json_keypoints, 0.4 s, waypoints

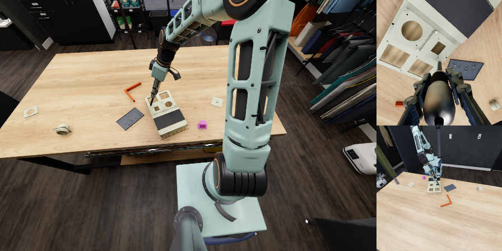R 503 263 928, 0 41 -91, -96 27 11, 31. Base. Camera -13 129 1428, 50 -5 -87, -9 -100 0
{"arm": {"points": [502.5, 214.7, 1037.2, 527.2, 256.6, 924.7, 478.8, 270.1, 930.4]}, "base": [0.0, 0.0, 0.000]}

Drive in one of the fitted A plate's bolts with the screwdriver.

{"arm": {"points": [485.9, 205.4, 1047.0, 516.2, 228.3, 931.5, 485.5, 252.5, 934.8]}, "base": [0.0, 0.1, 0.000]}
